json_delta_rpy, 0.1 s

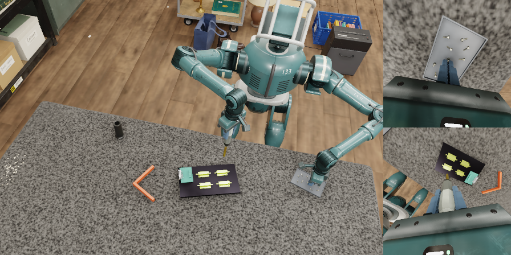R 461 -135 320, 0 0 -100, 82 -57 0, 27. L 415 293 17, 0 -1 -100, -99 16 0, 2. Base. Camera 1270 -137 1359, -61 -12 -79, -23 97 3

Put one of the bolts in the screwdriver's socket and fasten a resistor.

{"right": {"grip": 0.00}, "left": {"position": {"x": 0.7, "y": -4.3, "z": 9.5}, "rotation": {"roll": -0.9, "pitch": 0.4, "yaw": 0.0}, "grip": 0.00}}
